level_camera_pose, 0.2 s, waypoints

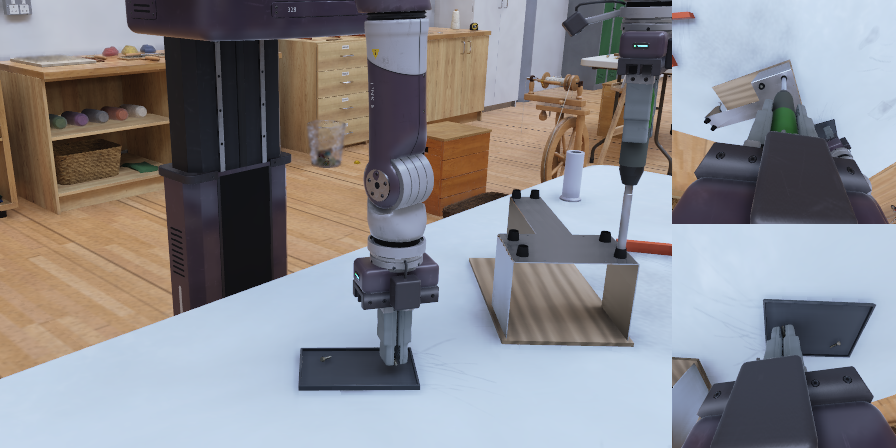R 75 441 804, 1 100 0, -97 1 -24, 6. L 387 177 905, 3 100 -2, -51 0 -86, 32. Base. Camera 1231, 0 32 95, 100 -1 0
R519610451501600500403501476006 L597544476503600498449500414032 B500500500

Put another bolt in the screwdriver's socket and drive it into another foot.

R519611451501600500400501491006 L597544476503600498451500413022
